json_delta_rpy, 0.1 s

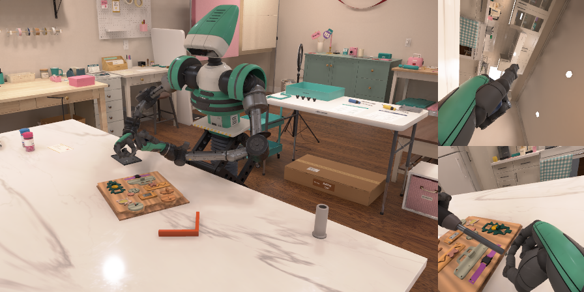R 488 -103 78, 13 76 -64, 99 -10 8, 0, tips 18 39 106, 19 52 108, 7 44 65, -10 42 58, -21 41 53. L 514 16 258, 18 -57 80, -98 -6 18, 0, tips 66 -95 79, 22 -38 75, 5 -37 74, -11 -31 69, -28 -40 72. Base. Camera 1405 1267 713, -70 -63 -34, -68 74 2

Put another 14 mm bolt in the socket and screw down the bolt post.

{"right": {"position": {"x": 0.2, "y": 0.6, "z": 1.3}}}
